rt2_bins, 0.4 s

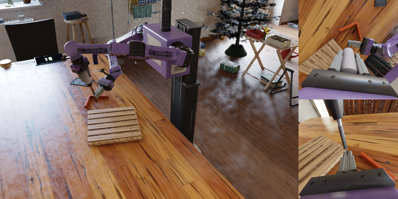R 517 -11 85, 79 45 -42, 50 -87 -1, 2. L 572 21 235, -29 -17 -94, -81 -48 34, 37. Base. Camera 883 1519 987, -37 -77 -52, -90 43 0

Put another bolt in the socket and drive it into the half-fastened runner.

0 130 130 136 128 128 128 255 128 128 128 128 128 128 181 128 128 128
